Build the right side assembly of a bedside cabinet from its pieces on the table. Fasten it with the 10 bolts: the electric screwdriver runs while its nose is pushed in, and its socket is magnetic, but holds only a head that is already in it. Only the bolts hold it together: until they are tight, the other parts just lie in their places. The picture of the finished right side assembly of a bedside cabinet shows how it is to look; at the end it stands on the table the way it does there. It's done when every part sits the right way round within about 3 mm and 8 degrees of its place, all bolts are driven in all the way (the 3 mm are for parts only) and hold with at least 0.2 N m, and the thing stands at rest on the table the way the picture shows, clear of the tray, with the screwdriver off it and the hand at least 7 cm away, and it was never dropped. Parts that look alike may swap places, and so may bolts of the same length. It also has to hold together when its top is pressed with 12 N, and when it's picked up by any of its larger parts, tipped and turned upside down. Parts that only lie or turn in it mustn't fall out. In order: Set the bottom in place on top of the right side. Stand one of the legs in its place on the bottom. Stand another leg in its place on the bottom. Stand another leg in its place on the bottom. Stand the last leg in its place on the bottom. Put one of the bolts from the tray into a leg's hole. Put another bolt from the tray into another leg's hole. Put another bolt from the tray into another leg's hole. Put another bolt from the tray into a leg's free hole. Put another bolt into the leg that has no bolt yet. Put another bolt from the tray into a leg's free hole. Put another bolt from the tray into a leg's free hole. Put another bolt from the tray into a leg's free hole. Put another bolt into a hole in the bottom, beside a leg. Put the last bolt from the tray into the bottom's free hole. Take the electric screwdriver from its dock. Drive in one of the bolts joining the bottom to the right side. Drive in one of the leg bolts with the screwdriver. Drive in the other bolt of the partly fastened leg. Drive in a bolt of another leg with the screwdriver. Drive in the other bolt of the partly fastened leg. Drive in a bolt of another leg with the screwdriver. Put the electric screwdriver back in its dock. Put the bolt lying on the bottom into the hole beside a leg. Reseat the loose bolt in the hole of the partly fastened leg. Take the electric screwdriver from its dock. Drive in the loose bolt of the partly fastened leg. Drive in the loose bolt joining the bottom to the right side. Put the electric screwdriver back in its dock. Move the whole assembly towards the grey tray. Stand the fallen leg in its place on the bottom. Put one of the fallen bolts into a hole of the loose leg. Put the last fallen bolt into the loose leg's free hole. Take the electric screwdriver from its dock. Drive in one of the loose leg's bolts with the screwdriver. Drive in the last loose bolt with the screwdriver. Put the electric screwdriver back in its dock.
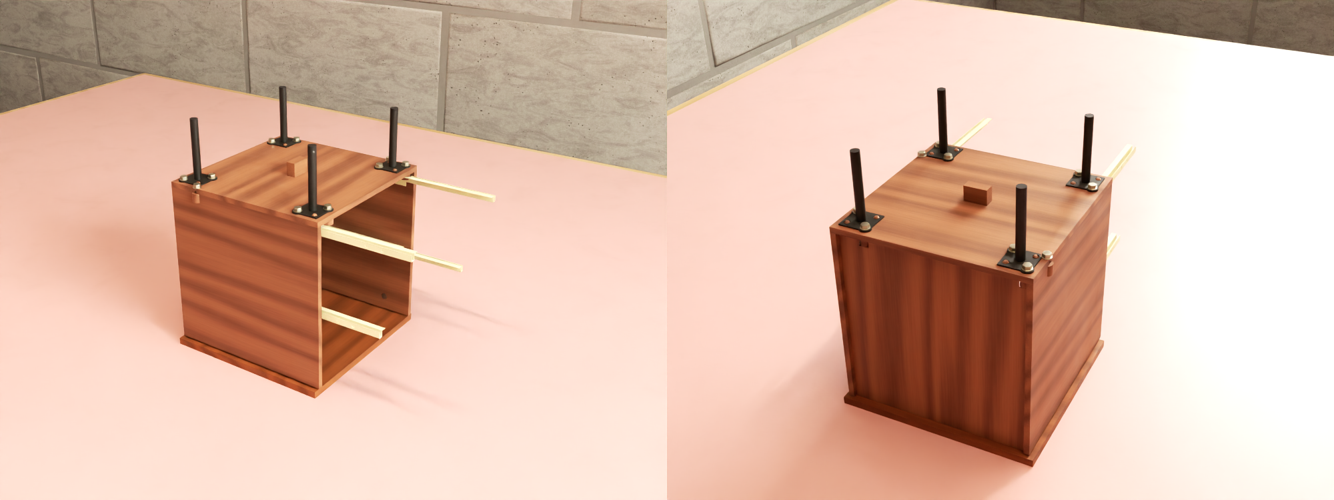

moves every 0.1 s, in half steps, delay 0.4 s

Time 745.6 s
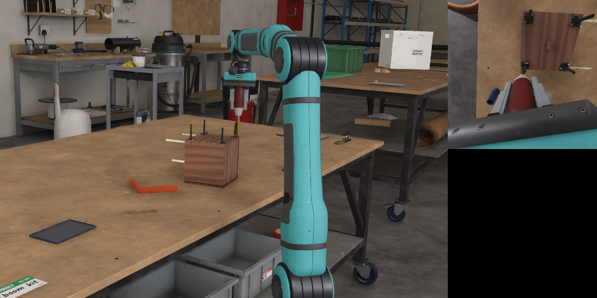C512 R516570770500600500400500509035

hold
hold
hold
hold
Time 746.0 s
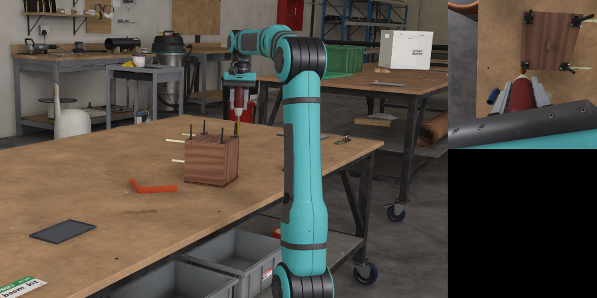C512 R516570770500600500400500509035

hold
hold
hold
hold
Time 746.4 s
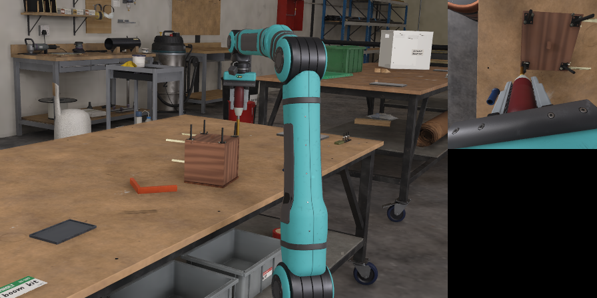C512 R516570770500600500400500509035

hold
hold
hold
hold
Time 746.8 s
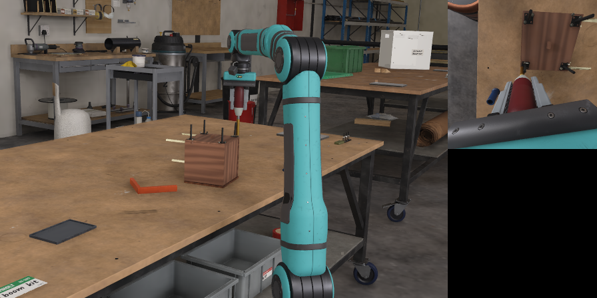C512 R516570770500600500400500509035

hold
hold
hold
hold
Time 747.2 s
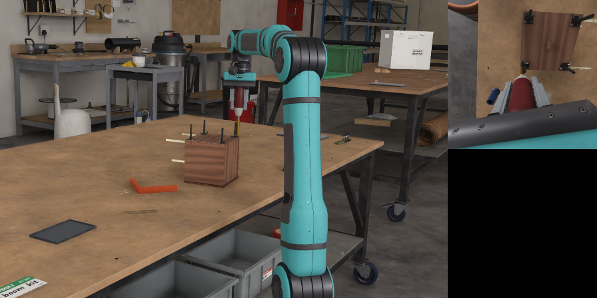C512 R516570770500600500400500509035

hold
hold
hold
hold
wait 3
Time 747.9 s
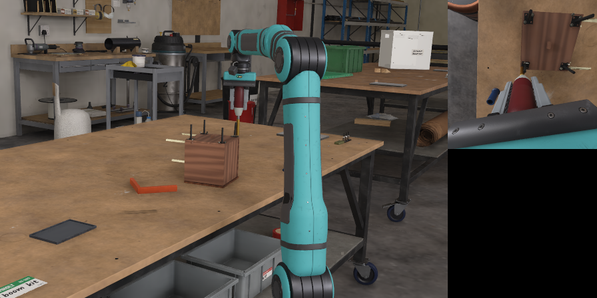C512 R516570770500600500400500509035

hold
hold
hold
hold
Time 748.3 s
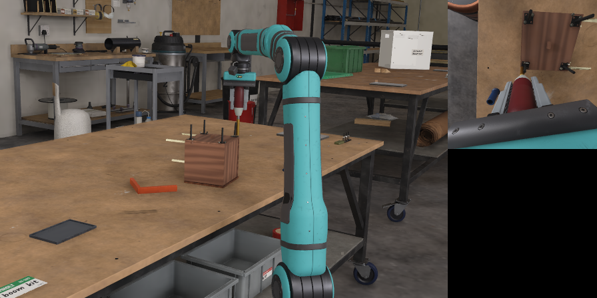C512 R516570770500600500400500509035

hold
hold
hold
hold
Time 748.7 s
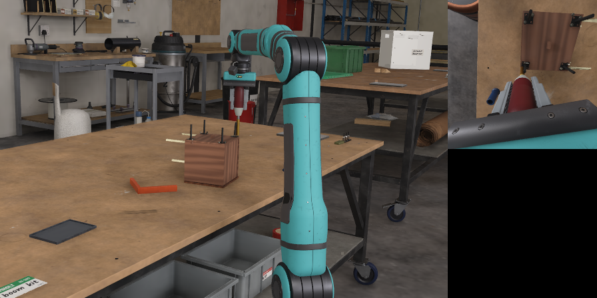C512 R516570770500600500400500509035

hold
hold
hold
hold
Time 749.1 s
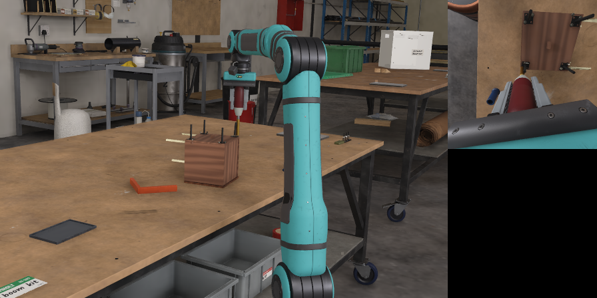C512 R516570770500600500400500509035

hold
hold
hold
hold
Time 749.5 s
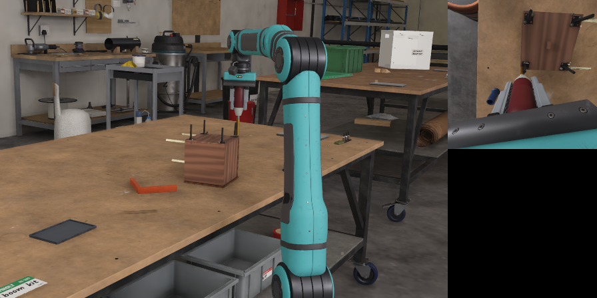C512 R516570770500600500400500509035

hold
hold
hold
hold
hold
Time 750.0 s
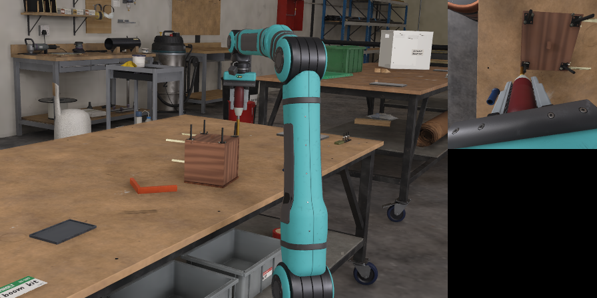C512 R516570770500600500400500509035

hold
hold
hold
hold
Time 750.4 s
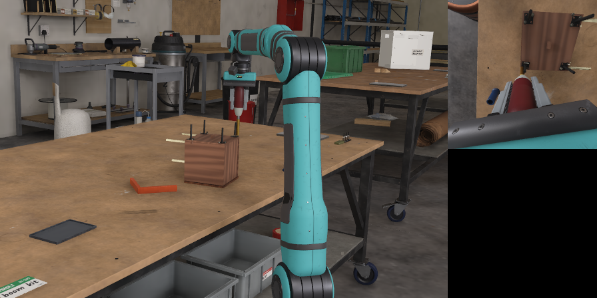C512 R516570770500600500400500509035

hold
hold
hold
hold
